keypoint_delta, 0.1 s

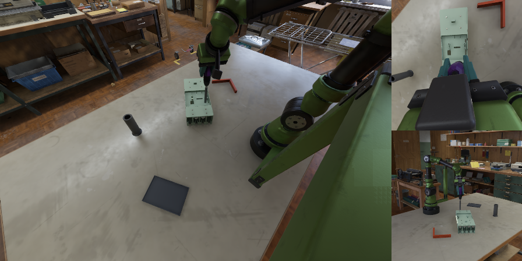R 43 283 486, -13 87 48, 97 1 23, 31. Camera 536, 0 81 58, 100 0 0

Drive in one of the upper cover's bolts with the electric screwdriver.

R505499484528501505466500492
